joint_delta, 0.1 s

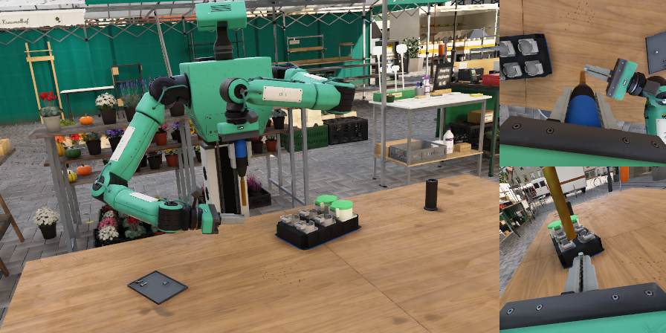R joints 18 38 -32 94 -62 58 -79, 538 -128 114, 9 98 -19, 99 -10 -8, 3. L joints 84 3 -80 87 83 -100 83, 537 -111 288, 1 0 -100, -1 -100 0, 36. Torso joints 673. Base. Camera 1671 -445 600, -92 29 -27, 32 94 -7

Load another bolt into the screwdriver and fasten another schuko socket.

R496490511511506501465498 L502498499500499497501464 B500500500
